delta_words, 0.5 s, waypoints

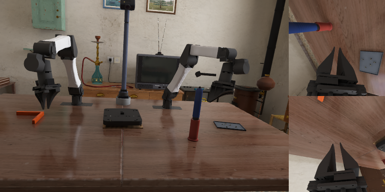R -419 281 853, 20 96 -20, 67 1 75, 18. L 334 223 948, -25 90 -37, 42 44 79, 13. Camera 386, 2 23 97, 100 -7 0

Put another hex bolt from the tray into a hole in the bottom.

R away 1 tipaway 0 L right 90 down 40 away 20 tipaway 11 ccw 29 tipleft 5
